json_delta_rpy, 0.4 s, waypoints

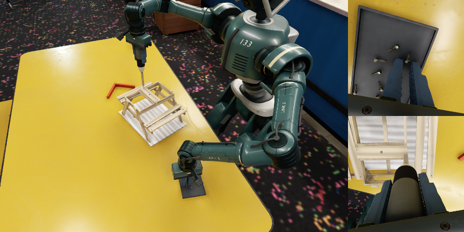R 467 -209 330, 0 0 -100, 49 -87 0, 36. L 442 275 21, 0 0 -100, 99 -16 0, 11. Base. Camera 667 712 885, -26 -66 -70, -93 37 0

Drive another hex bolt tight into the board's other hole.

{"right": {"position": {"x": -0.1, "y": 0.1, "z": -0.7}, "rotation": {"roll": 0.0, "pitch": -0.1, "yaw": 0.0}, "grip": 0.00}, "left": {"position": {"x": -0.1, "y": -0.4, "z": -6.2}, "rotation": {"roll": -0.1, "pitch": -0.1, "yaw": 0.0}}, "base": {"forward": 0.0, "left": -0.1, "turn_left": 0.0}}
